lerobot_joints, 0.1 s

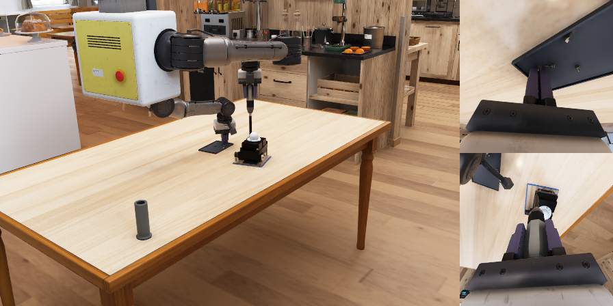R joints 85 26 -95 89 85 -82 -152, 562 -99 272, 1 0 -100, 57 -82 0, 30. L joints 39 -8 -20 44 -3 -80 70, 618 87 18, 12 13 -98, -75 66 0, 2. Torso joints 426. Base. Camera -1072 -1215 733, 75 57 -34, 59 -80 -3
{"right_j1.pos": 84.9, "right_j2.pos": 26.4, "right_j3.pos": -95.4, "right_j4.pos": 89.1, "right_j5.pos": 85.4, "right_j6.pos": -82.0, "right_j7.pos": -151.6, "right_grip.pos": 32, "left_j1.pos": 39.0, "left_j2.pos": -8.4, "left_j3.pos": -19.6, "left_j4.pos": 44.1, "left_j5.pos": -3.3, "left_j6.pos": -79.7, "left_j7.pos": 69.7, "left_grip.pos": 2, "t1.pos": 426.4, "forward.pos": 0.0, "left.pos": 0.0, "turn_left.pos": 0.0}

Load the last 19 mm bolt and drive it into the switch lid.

{"right_j1.pos": 84.9, "right_j2.pos": 26.4, "right_j3.pos": -95.4, "right_j4.pos": 89.1, "right_j5.pos": 85.4, "right_j6.pos": -82.0, "right_j7.pos": -151.5, "right_grip.pos": 0, "left_j1.pos": 38.9, "left_j2.pos": -8.3, "left_j3.pos": -19.6, "left_j4.pos": 43.9, "left_j5.pos": -3.4, "left_j6.pos": -79.6, "left_j7.pos": 69.7, "left_grip.pos": 0, "t1.pos": 426.4, "forward.pos": 0.0, "left.pos": 0.0, "turn_left.pos": 0.0}
